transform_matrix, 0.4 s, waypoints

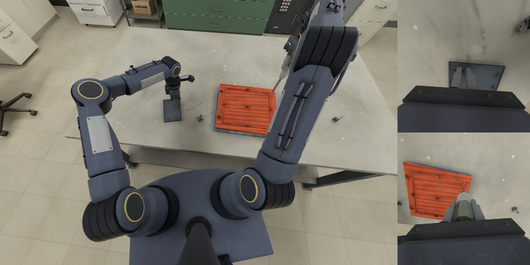R 527 -490 231, 1 0 -100, -2 -100 0, 34. L 576 23 29, 0 0 -100, -100 2 0, 10. Base. Camera 37 -11 689, 45 -7 -89, -16 -99 0
right matrix: 1.000 -0.017 0.006 0.527 -0.017 -1.000 -0.001 -0.490 0.006 0.001 -1.000 0.231; gripper: 0.034
left matrix: -0.019 -1.000 -0.002 0.576 -1.000 0.019 0.004 0.023 -0.003 0.002 -1.000 0.029; gripper: 0.010
base: 0.000 0.000 0.000

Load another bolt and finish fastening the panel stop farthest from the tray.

right matrix: 1.000 -0.016 0.004 0.523 -0.016 -1.000 0.002 -0.489 0.004 -0.002 -1.000 0.217; gripper: 0.001
left matrix: -0.058 -0.998 0.004 0.576 -0.998 0.058 0.004 0.023 -0.004 -0.004 -1.000 0.013; gripper: 0.000
